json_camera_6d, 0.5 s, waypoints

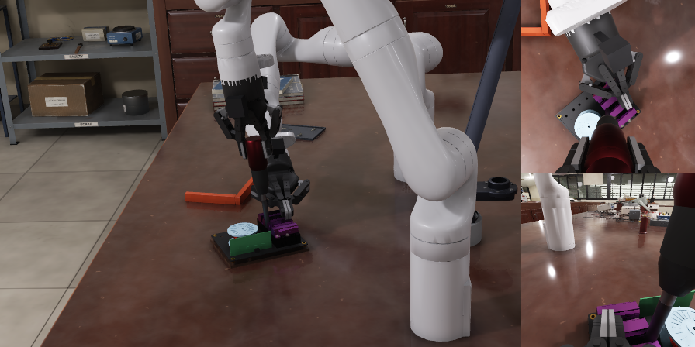R 51 69 1730, 16 61 -77, -99 11 -12, 0. L -11 -53 1666, 19 89 41, 93 -2 -38, 37. Camera 1524, -7 -93 -36
{"right": {"position": [0.051, 0.069, 1.730], "rotation": [-0.007, -0.782, -0.623, -0.987, 0.106, -0.122], "gripper": 0.000}, "left": {"position": [-0.011, -0.053, 1.666], "rotation": [0.329, -0.449, 0.831, 0.926, -0.021, -0.378], "gripper": 0.037}}

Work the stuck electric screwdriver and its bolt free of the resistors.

{"right": {"position": [0.055, 0.086, 1.738], "rotation": [-0.015, -0.752, -0.659, -0.985, 0.126, -0.122], "gripper": 0.000}, "left": {"position": [-0.022, -0.066, 1.662], "rotation": [0.321, -0.457, 0.829, 0.931, -0.010, -0.366], "gripper": 0.028}}
